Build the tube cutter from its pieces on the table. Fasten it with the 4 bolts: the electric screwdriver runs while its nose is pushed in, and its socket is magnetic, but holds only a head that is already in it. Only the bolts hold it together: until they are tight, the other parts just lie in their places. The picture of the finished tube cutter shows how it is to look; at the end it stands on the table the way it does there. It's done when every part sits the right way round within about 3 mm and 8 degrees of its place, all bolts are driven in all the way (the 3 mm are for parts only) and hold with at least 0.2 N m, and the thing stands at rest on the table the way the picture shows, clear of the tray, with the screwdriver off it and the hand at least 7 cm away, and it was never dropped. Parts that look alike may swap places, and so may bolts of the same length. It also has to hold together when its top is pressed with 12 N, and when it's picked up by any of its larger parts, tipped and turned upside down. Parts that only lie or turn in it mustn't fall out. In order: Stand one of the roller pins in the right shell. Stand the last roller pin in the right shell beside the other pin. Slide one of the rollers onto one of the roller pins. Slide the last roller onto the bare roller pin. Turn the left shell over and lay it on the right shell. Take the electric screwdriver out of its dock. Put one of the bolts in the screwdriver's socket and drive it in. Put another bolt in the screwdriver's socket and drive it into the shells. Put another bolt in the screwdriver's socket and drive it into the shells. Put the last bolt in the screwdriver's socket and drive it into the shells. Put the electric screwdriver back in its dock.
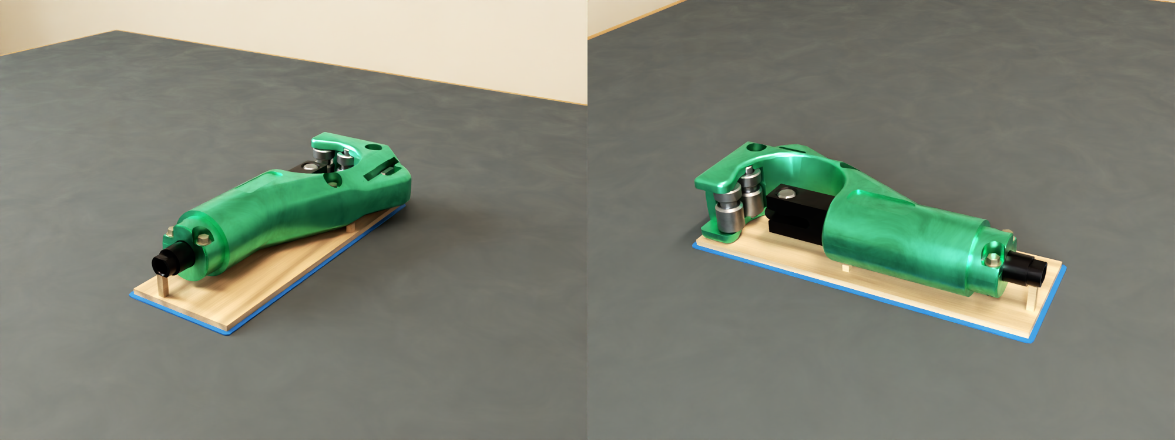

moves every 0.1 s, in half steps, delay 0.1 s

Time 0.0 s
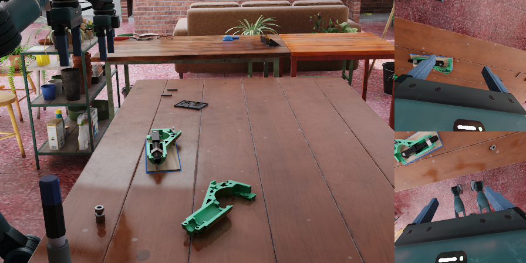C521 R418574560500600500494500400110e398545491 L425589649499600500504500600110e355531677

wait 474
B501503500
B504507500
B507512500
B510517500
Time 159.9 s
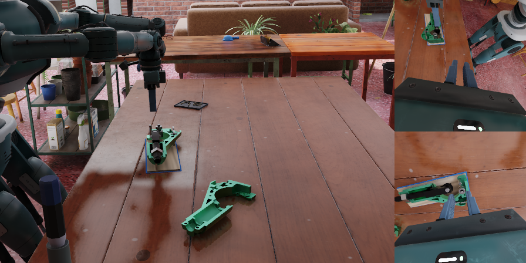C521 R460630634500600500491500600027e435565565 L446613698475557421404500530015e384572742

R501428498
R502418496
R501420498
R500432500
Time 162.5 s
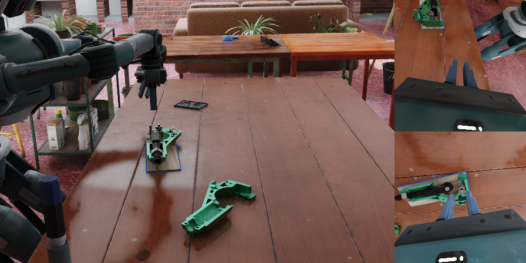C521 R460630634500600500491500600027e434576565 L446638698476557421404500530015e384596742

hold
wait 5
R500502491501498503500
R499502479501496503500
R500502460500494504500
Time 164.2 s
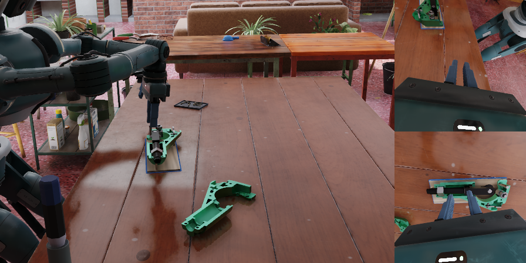C521 R461632598489599497471500596031e433578536 L446638698476556421404500529015e384596742

R508510396495484509500
R507508394495484509497
R502508389495482511500
R503508387495482511500
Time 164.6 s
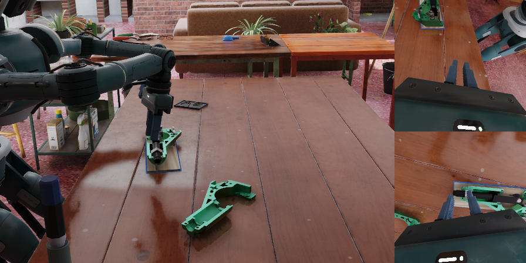C521 R463634576482598493460500592031e429580522 L446638698476556421404500529015e384596742

R503506387495482509500
R503506387494484508500
R503508387494484508500
R502510389494484508500
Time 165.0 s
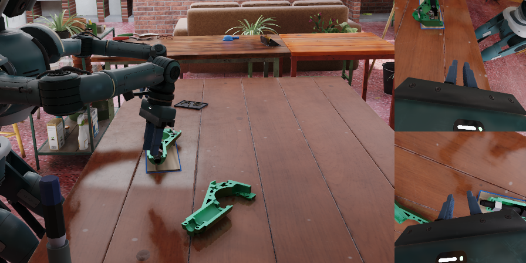C521 R463636552477596486449500586031e422581510 L446638698476557421404500529015e384596742

R501510393494482508505e471490465
R502508394493482510500
R508504392494484508500
R510508391492484507497
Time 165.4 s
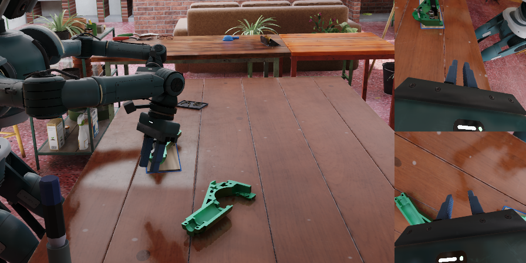C521 R464638529473594479438499579036e416580502 L446638698476557421404500529015e384597742

R510512388492482507500
R505510388492482507500e480498478
R502506385492482507500
R501506386492482507500
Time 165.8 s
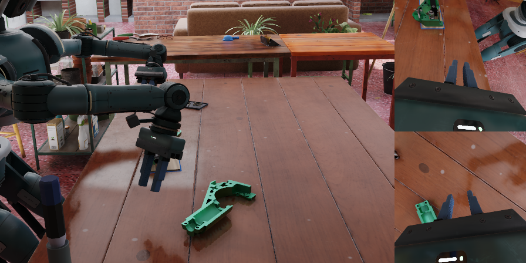C521 R466639506471591471429500571033e411581497 L446638698475556421404500530015e384596742

R504506390492484507500
R504502394491484504500
R501502393491482504505
R501502395491482504500
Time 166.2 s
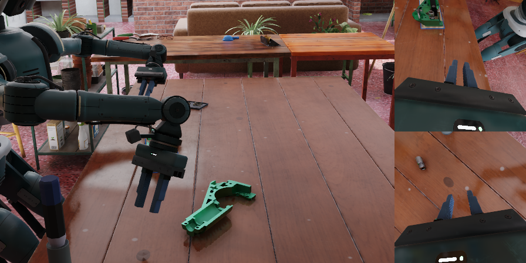C521 R466640483471588463421500562033e408581494 L446638698475556421404500530015e385596742

R505502397490482506500
R507504398490482506500
R508504401491484504503
R507506411492486503500
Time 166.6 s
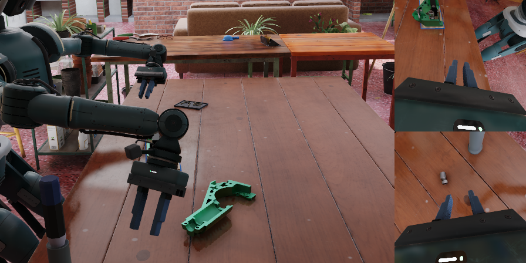C521 R467641461472584454414499551038e407582493 L446638698476557421404500530015e385596742

R507506425492488503500
R507506445495490502500
R507504468497494501500
R505500485
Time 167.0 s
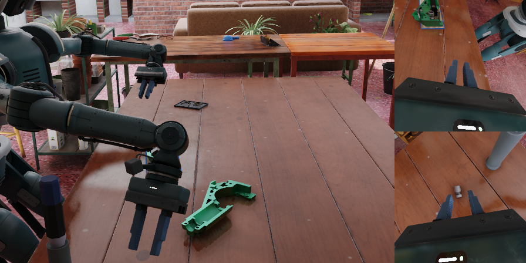C521 R468642447474582449411500545036e409584495 L446638698476557421404500530015e385596742

R503498495498498499500
R500500500
hold
hold
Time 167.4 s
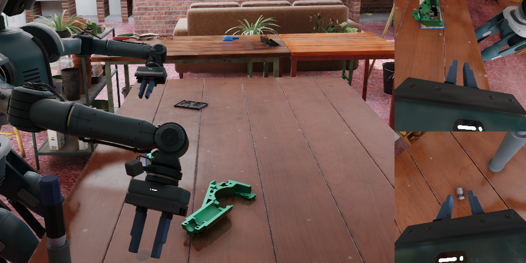C521 R469642446475581448410500544036e410585495 L446638698476557421404500530015e385596742

hold
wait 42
R503508499500502500500
R506518501
R508534502500504500500
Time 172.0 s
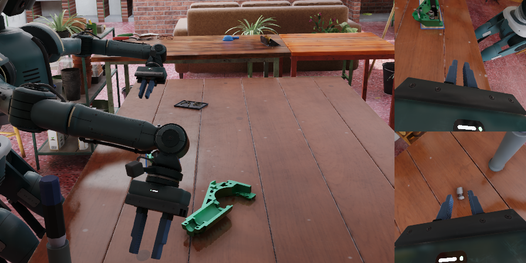C521 R469643446474581448410500545036e410585496 L446638698476557421404500530015e385596742

R505544498501506498500
R504544497
R501538498
R501532498500500500500
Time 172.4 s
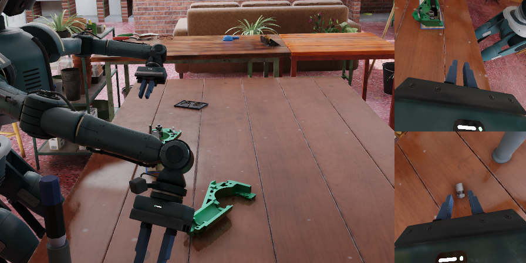C521 R470651446473582449412500547036e414590500 L446638698475557421404500530015e385596742

R501526498
R503516499
R501510498
hold
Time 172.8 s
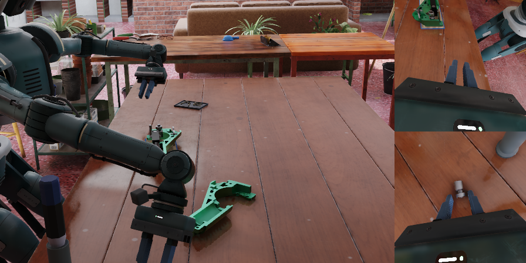C521 R470656446473582449412500547036e416593502 L446638698476557421404500530015e385596742

hold
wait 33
R500502500500500500464
hold
hold
